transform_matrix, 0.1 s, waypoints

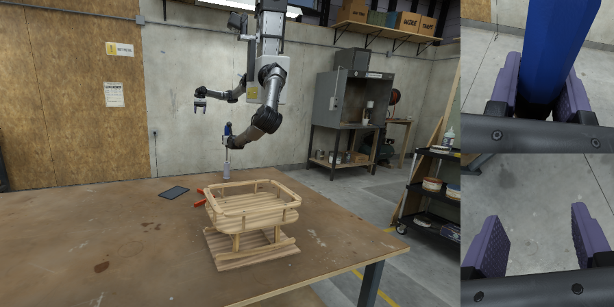R 398 -373 400, 11 41 -91, 97 -26 0, 60. L 264 64 266, 14 -99 -1, -99 -14 1, 32. Base. Camera 534 1395 519, -21 -94 -25, -98 21 3
right matrix: 0.231 0.967 0.112 0.398 0.876 -0.256 0.409 -0.373 0.424 0.004 -0.906 0.400; gripper: 0.060
left matrix: 0.009 -0.990 0.139 0.264 -0.013 -0.139 -0.990 0.064 1.000 0.007 -0.014 0.266; gripper: 0.032
base: 0.000 0.000 0.000

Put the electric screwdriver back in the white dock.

right matrix: 0.231 0.966 0.119 0.398 0.871 -0.259 0.417 -0.373 0.434 0.007 -0.901 0.401
left matrix: 0.009 -0.990 0.144 0.264 -0.014 -0.144 -0.990 0.066 1.000 0.007 -0.015 0.245; gripper: 0.020
